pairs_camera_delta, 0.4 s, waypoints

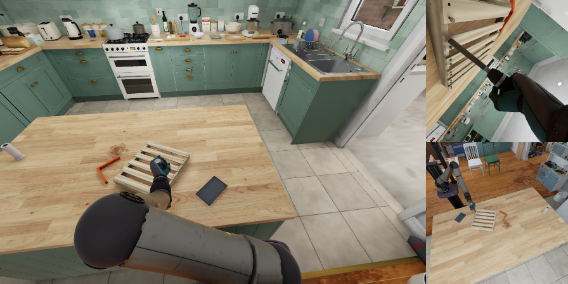R -209 84 790, 39 -56 73, -92 -17 36, 0, tips 35 64 102, 20 38 67, 6 37 67, -9 33 62, -22 32 59. Base. Camera 807, 0 -71 -71

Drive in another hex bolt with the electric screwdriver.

position x=+0 y=+1 z=+1 rotation rx=+0.6 ry=+0.3 rz=-0.2 thumb thumb_x=+0 thumb_y=+1 thumb_z=+0 index index_x=+0 index_y=+8 index_z=-9 middle middle_x=+0 middle_y=+10 middle_z=-7 ring ring_x=-1 ring_y=+10 ring_z=-9 little little_x=-1 little_y=+9 little_z=-13 | base forward=+0 left=+0 turn_left=+0.0
